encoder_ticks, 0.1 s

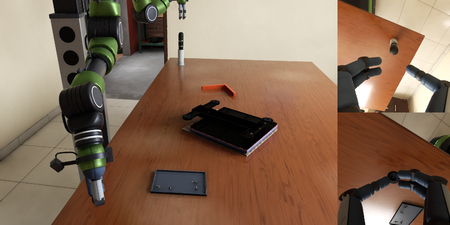R joints 88 12 69 17 -46 152, 117 -727 46, -2 3 -100, -37 93 4, 15, tips 0 -16 129, 12 16 130, -12 16 131. L joints 49 11 113 -28 -93 -143, 344 603 293, 0 0 -100, -9 100 0, 47, tips 0 33 129, 12 -31 130, -12 -31 130. Torso joints 738. Base. Camera 302 -1240 511, -2 90 -42, 100 2 -2
3051,2188,2830,2239,1523,3779,15,0,-16,129,12,16,130,-12,16,131,2609,2170,3331,1735,993,417,47,0,33,129,12,-31,130,-12,-31,130,738,0,0,2048

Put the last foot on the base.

2994,2130,2933,2240,1487,3773,0,0,-11,126,12,12,129,-12,12,129,2609,2171,3330,1735,993,417,47,0,33,129,12,-31,130,-12,-31,130,738,0,0,2048
